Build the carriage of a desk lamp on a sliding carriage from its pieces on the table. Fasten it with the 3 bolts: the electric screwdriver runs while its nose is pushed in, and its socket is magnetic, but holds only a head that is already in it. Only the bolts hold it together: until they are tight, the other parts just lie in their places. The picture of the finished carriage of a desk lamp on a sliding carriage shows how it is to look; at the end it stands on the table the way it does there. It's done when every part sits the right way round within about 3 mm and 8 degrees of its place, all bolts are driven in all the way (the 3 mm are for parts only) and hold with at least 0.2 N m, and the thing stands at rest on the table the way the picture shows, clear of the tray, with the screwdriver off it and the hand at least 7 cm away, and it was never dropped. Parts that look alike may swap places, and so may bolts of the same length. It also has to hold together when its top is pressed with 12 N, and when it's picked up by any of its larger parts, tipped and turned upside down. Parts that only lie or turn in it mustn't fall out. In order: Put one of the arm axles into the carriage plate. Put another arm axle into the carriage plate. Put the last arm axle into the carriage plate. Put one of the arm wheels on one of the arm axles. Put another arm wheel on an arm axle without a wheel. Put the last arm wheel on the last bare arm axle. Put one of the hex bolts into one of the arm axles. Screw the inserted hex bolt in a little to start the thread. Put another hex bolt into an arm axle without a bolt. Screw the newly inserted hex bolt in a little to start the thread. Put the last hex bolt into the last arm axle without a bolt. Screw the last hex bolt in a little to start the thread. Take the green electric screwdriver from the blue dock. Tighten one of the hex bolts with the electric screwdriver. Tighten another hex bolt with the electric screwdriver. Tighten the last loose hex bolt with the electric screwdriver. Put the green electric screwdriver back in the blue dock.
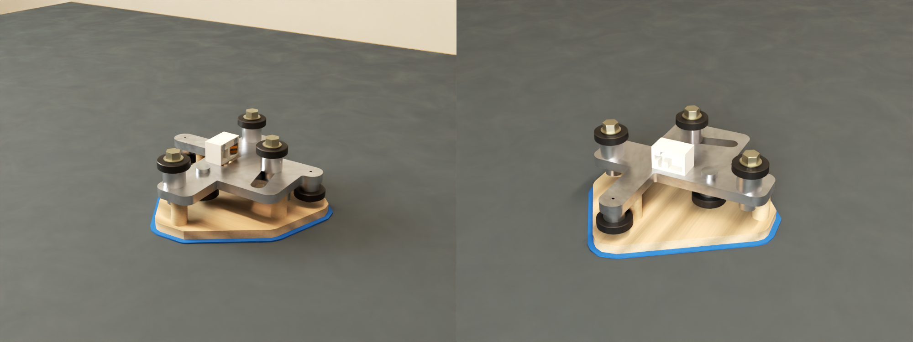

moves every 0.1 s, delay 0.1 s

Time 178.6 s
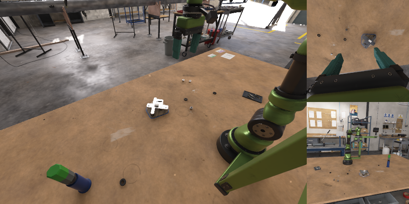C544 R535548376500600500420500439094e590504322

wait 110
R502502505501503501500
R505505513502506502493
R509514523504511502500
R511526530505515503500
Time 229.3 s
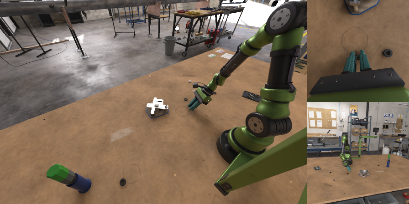C544 R559630376451586490480500598016e594511347

R465482510500492500500
R457486512500491500500
R455489511500491500500
R454490509500491500500
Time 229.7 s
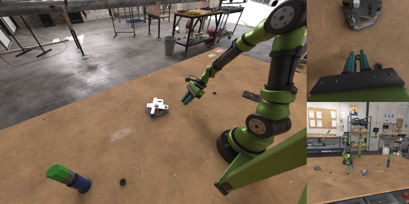C544 R546623379452587485471500596016e590510344

R453490507500491501500
R453490505501491501500e485509509
R453491503501492500500
R454493502500492500500
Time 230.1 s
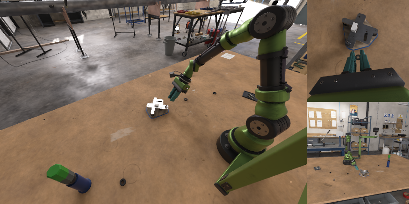C544 R526619382455587479458500591016e582514348

R456495501500492501500
R466499501500494501500
R479504501500496501500
R490504501
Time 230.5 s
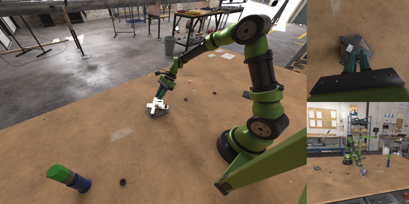C544 R508616382458587474448500585016e573519351

hold
hold
R501501500
hold
hold
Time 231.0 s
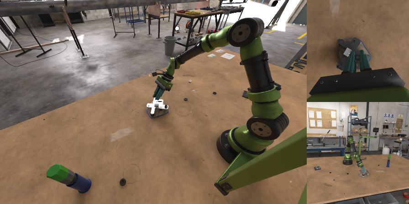C544 R505618383457586473447500585016e572521353

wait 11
R500501500
R501506500
R501511500
R501511500
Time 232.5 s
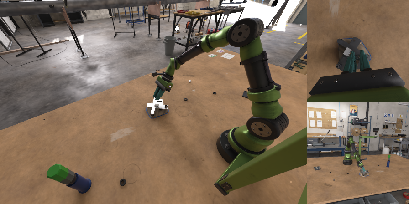C544 R505619383457586473447500585016e572521353

R500508500
R500507500
R500506500
R500504500
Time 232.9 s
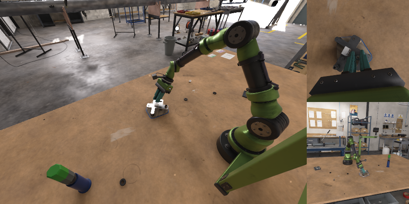C544 R506623383457586473447500585016e571523355

hold
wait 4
R500502500500500499515
R500502500500500499512
hold
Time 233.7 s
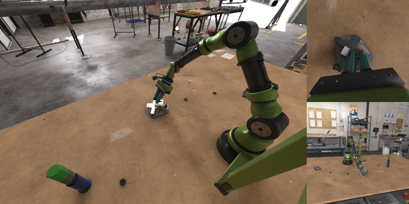C544 R506623383458586473447500585016e570523355

hold
hold
hold
R499500500
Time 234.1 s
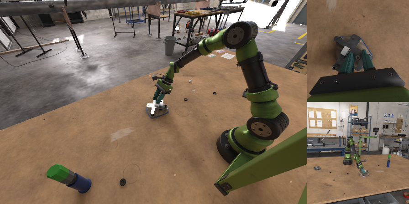C544 R506624383458587473447500585027e570523355

R499495500
R499486501
R500480501
R500480500
R500486500
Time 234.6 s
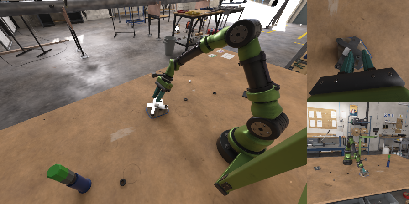C544 R505619383458587473447500585028e571521353

hold
hold
hold
hold
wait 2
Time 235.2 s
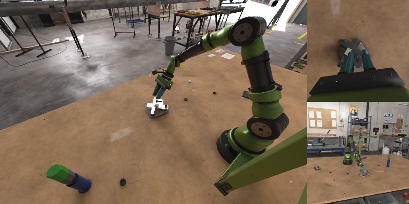C544 R505615383458587473447500585028e572520352

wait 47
R505497504500501500500
R511493510500503500508
R520494520501507500500
R529498529500509500500
R535502535500511500500
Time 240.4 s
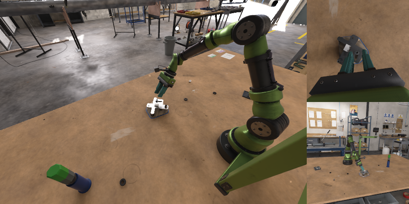C544 R510613387457587476451500587028e574518351

R536504536500511500500
R537505535500511500500
R537505535500511500500
R537504536500511500500
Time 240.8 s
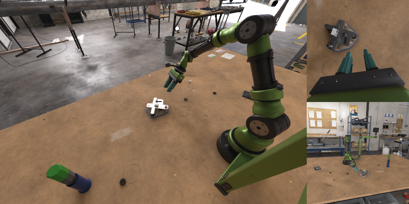C544 R525615403453587483466500594036e580519356

R537504536500511500500
R537504535500512500500
R536504535501512500500
R536504535501511500500
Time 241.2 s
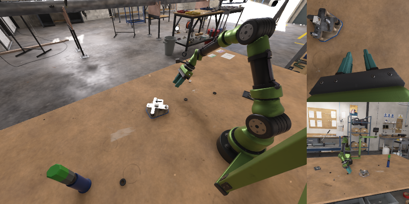C544 R541616418451586491482500598036e585522361

R536503535500511500500
R537504535500511500500
R537504535500511500500
R536505535500512500500
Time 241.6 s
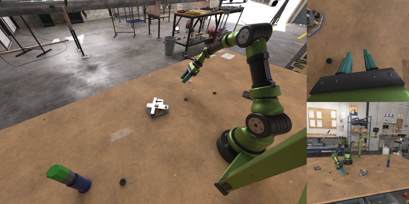C544 R557618434450586499499500600036e590527368

R535506534500511500500
R528508527501509500500
R518510518501506500500
R508508509
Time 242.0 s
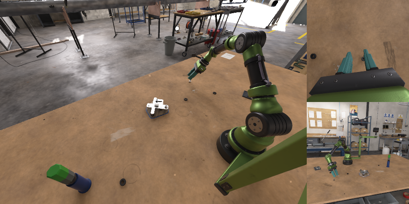C544 R571621448450586507514500599036e595535375

hold
hold
R500500500
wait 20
R500502500
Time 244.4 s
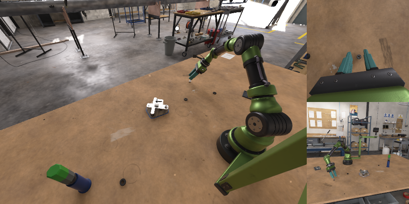C544 R573623450450586509517500599036e596537376

R500510500
R499516500
R499515500
R500512500
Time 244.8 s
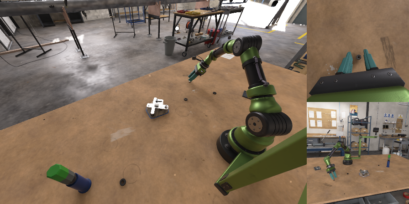C544 R573627450450586508516500599036e596539377

R500511500
R500510500
hold
hold
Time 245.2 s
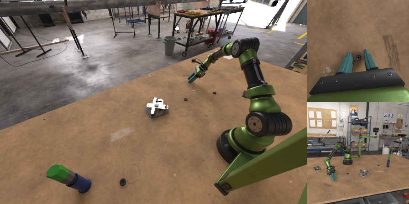C544 R573632450450586508517500599036e596541379

R500500500500501500493
hold
hold
R500500500500500500504
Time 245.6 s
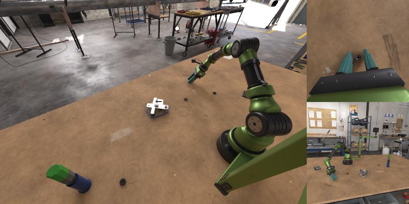C544 R573632450450586509517500598030e596541379

R500500500500500500493
hold
hold
R500500500500500500493
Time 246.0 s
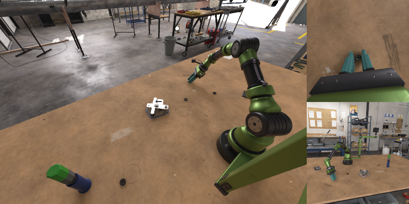C544 R573632450450586509517500598022e596541379

hold
R500500500500500500493
hold
hold
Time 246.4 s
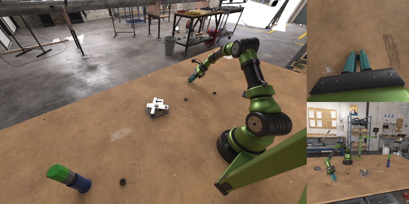C544 R573632450450586509517500598016e596541379

hold
R500500500500500500494
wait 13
R500498500
R500490500
R499479499
R497465497500498500500
R494456494500496500500
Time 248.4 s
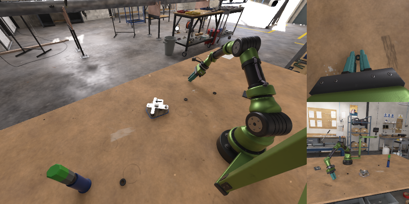C544 R573627450450586509518500598016e596539377

R486458486500491500500
R476467476499486500500
R467479469499482500500
R463488465500480500500
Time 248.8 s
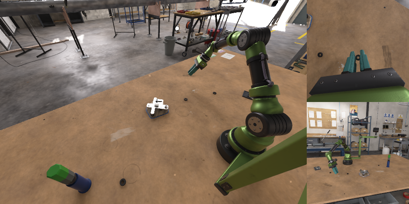C544 R567610444450586503505500600016e594530371

R461493463500479500500e491489488
R462494463499479500500
R462496464499479500500
R462497464500479500500
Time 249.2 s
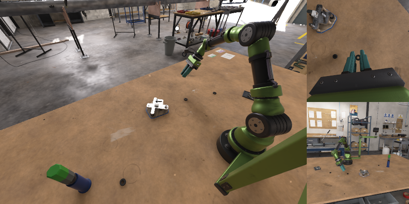C544 R551606428451587488475500597016e590525365

R462498463500479500500
R462499463500479500500
R463500464500479500500
R464502464500479500500
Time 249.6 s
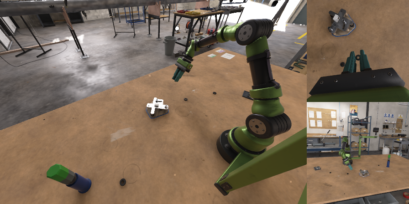C544 R535605412458587473446500584016e584523361

R464503463499479500500
R464503463499479500500
R464503464500479500500
R464504465500479500500
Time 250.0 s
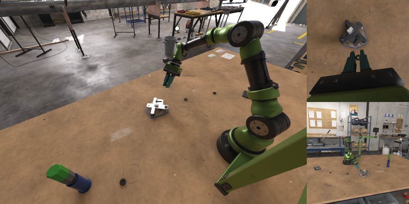C544 R519606396469587461422500563016e576524359

R464505465500480500500
R464506466500480501500
R466511467500481501500
R469517471500483500500
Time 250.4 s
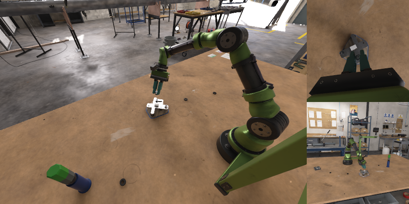C544 R504608380482587453407500536016e566528358

R479521481500488500500
R491521491
R497513498
R499505500500500500500
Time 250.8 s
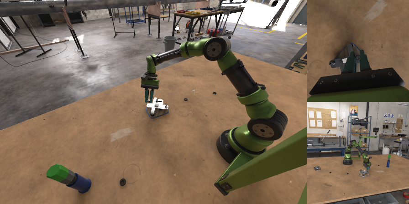C544 R495617372490586451402500519016e558535358

hold
hold
hold
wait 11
R500502500
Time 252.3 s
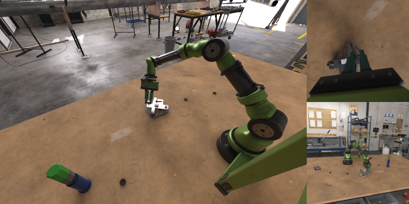C544 R495618372490586451402500519016e557536358

R501507501
R501510501
R500510501
R500508500
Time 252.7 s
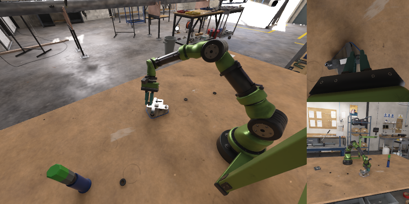C544 R495621372491586451402500519016e557537359

R500507500
R500505500
hold
hold
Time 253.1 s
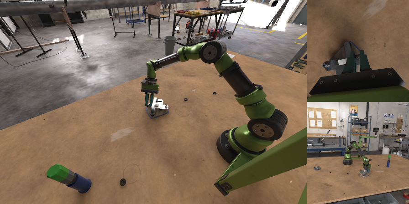C544 R495623372490586451402500519016e556538360

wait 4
R500502501500500500515
R500502501500500500512
hold
R500501500
R500499499
R500492500
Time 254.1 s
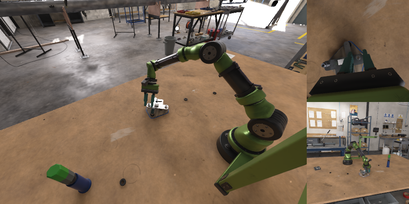C544 R495624372491586450402500519028e556538360

R500484500
R500480500
R500481500
R500488500
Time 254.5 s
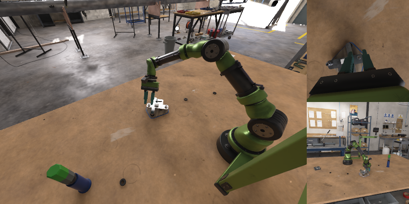C544 R495618372490586451402500519028e557536359

R500496500
hold
hold
hold
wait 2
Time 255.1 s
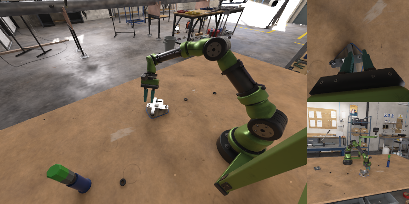C544 R495615372491586451402500519028e558534358

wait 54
R504497501501501500500
R511493504501504500500
R523492509501508500514
R535495514501512500500e528478499
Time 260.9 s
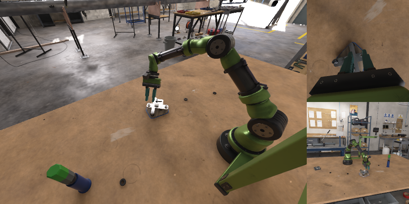C544 R498613373488587452403500523028e560532357

R543498517502515499500
R545500517502516499500
R545501517501516499500
R545502517501516499500
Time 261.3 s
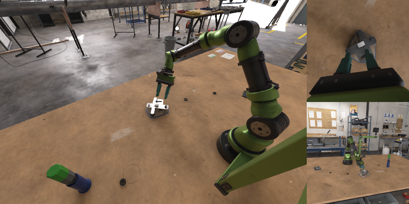C544 R516613380479588458410499544042e572523356

R545504518501516499500
R545505518502515498500
R545507518502515498500
R546508517501516498500
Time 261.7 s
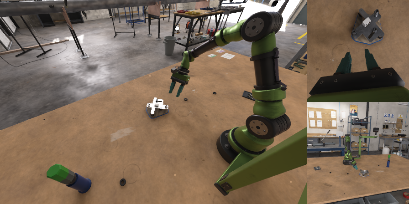C544 R536614388471589466423500564042e582517353

R544513516501515499500
R539520515501513499500
R529523511501510499500
R515523505500505499500
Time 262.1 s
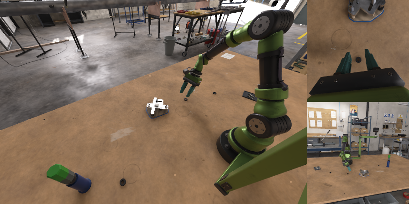C544 R553621395466590474438499579042e588516355

R504517502
hold
R500501500
hold
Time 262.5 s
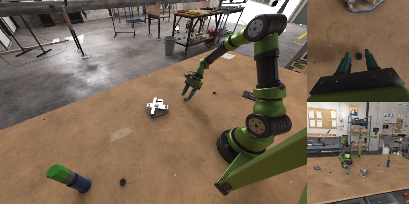C544 R555627396466590475440500580042e589519358

hold
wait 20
R500503500
R500510500
R500515500
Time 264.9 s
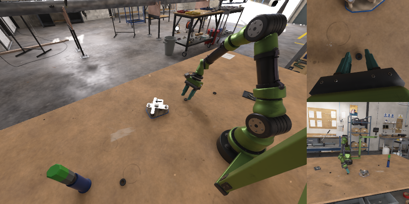C544 R555628396466591475440500580042e589519358

R500514500
R500509500
R500504500
hold
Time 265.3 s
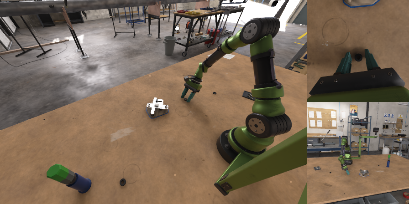C544 R555633396466590474440500580042e588522362

R500501500500501500493
hold
hold
hold
R500501500501499500493
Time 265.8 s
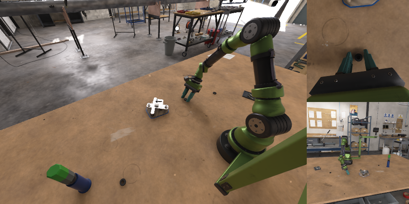C544 R556633396466590475441500581035e588522361

hold
R500501500500500500493
hold
R499501501500500500493
